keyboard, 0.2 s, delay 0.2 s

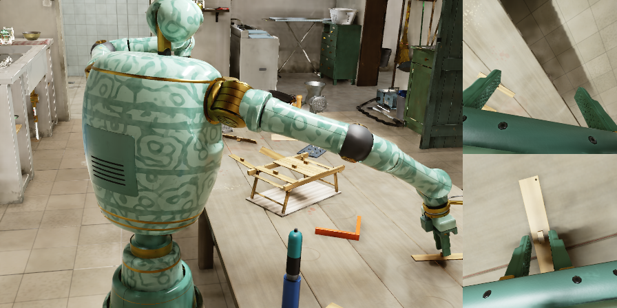R 616 718 1251, 30 95 3, 10 0 -99, 27. L -176 450 1905, 0 100 0, -83 0 56, 110. Base. Camera 1507, 1 34 94, 100 -2 0

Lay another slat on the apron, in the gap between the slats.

R> f1
